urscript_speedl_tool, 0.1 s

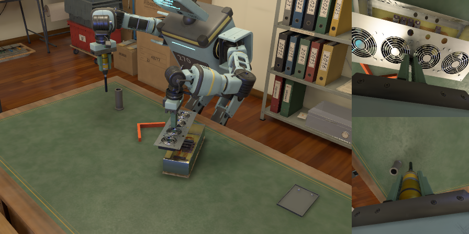R -318 665 1682, 1 100 -2, -78 0 -63, 32. L 8 782 1367, 0 100 0, -27 0 -96, 7. Base. Camera 918, 1 48 88, 100 -2 0

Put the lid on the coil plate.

speedl(in_tool([0.000, 0.000, 0.000, 0.00, 0.00, 0.00]), a=5) # right
rq_move(254) # right
speedl(in_tool([0.022, 0.004, 0.012, 0.00, 0.00, 0.00]), a=5) # left
rq_move(255) # left
set_base([0.000, 0.000, 0.00])
